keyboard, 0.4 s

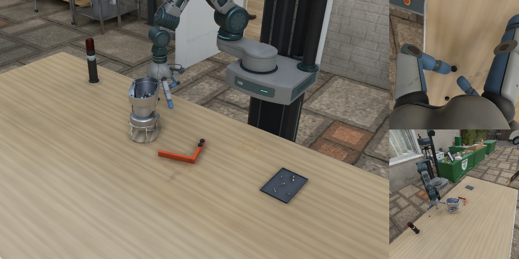R -118 864 1593, 1 100 0, -92 1 -39, 24, tips 0 -22 127, 124 0 138, 0 21 127, -124 0 138. Base. Camera 888, 2 54 84, 100 -3 0

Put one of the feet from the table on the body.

> a8 f17 w6
